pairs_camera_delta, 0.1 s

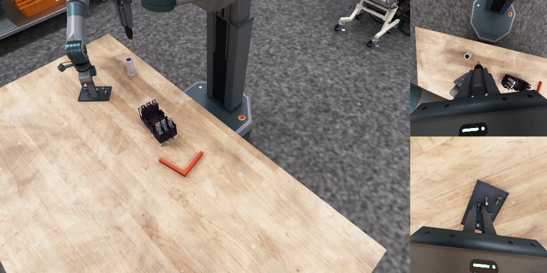R -534 -206 1471, 0 58 81, -25 -79 56, 13. L -332 -481 1291, 1 59 81, 91 33 -25, 29. Base. Camera 1083, 0 -59 -81

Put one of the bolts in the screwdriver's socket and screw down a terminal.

R: position x=+0 y=+2 z=+3 rotation rx=-0.1 ry=-0.1 rz=+0.0 | L: position x=+0 y=-1 z=-1 grip=-29 | base forward=+0 left=+0 turn_left=+0.0
